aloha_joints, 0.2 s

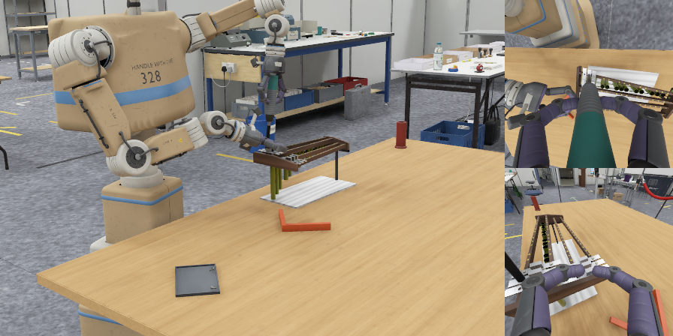R joints 20 -4 -63 95 12 -45 103, 402 152 180, 63 65 -42, 72 -70 0, 10, tips 0 -14 130, 0 12 130. L joints 119 44 -104 122 -76 25 67, 325 239 290, -5 -16 -99, 21 96 -16, 24, tips 0 21 130, 0 -19 131. Torso joints 541. Base. Camera 1088 -1553 640, -40 87 -27, 91 41 -3
[2.081, 0.769, -1.819, 2.125, -1.319, 0.433, 1.173, 0.19, 0.000, 0.021, 0.130, 0.000, -0.019, 0.131, 0.344, -0.066, -1.108, 1.662, 0.204, -0.788, 1.790, 0.08, 0.000, -0.014, 0.130, 0.000, 0.012, 0.130, 0.541, 0.000, 0.000, 0.000]

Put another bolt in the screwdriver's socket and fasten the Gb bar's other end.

[2.099, 0.874, -1.926, 2.037, -1.240, 0.506, 0.999, 0.07, 0.000, 0.009, 0.123, 0.000, 0.002, 0.118, 0.345, -0.067, -1.107, 1.663, 0.204, -0.790, 1.791, 0.07, 0.000, -0.014, 0.130, 0.000, 0.012, 0.130, 0.540, 0.000, 0.000, 0.000]
